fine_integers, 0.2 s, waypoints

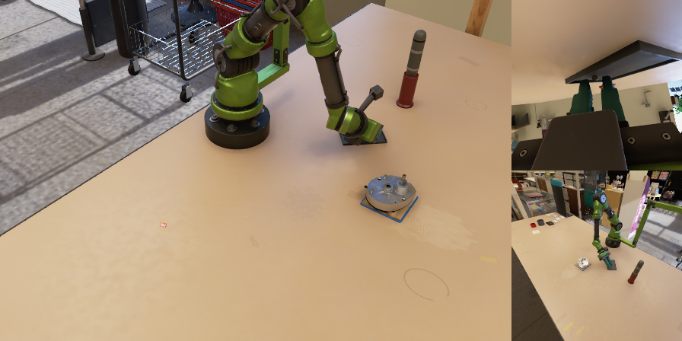R 289 193 25, 1 79 -62, -100 2 0, 16. Camera 749 -820 841, -48 57 -66, 77 64 0
28859,19326,2470,-16635,16915,8132,1612

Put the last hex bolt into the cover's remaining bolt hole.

28875,19291,2289,-16679,16891,8121,1612
